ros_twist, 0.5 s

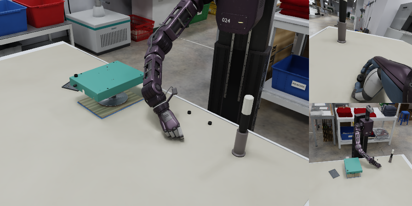R 527 -28 -2, -31 31 -90, 70 71 0, 16, tips 14 19 90, 14 60 91, 5 36 62, -8 34 55, -18 32 50. Base. Camera 1391 361 705, -74 -43 -51, -51 86 1

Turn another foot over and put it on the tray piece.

twist: {linear: {x: -0.001, y: 0.000, z: -0.003}, angular: {x: 0.00, y: 0.00, z: 0.00}}
gripper: {position: 0.010}
thumb: {thumb_x: 0.001, thumb_y: 0.009, thumb_z: -0.003}
index: {index_x: 0.003, index_y: -0.007, index_z: -0.002}
middle: {middle_x: 0.000, middle_y: 0.000, middle_z: -0.005}
ring: {ring_x: 0.000, ring_y: 0.000, ring_z: -0.006}
little: {little_x: 0.002, little_y: 0.000, little_z: -0.002}
cmd_vel: {linear: {x: 0.000, y: 0.000}, angular: {z: 0.000}}
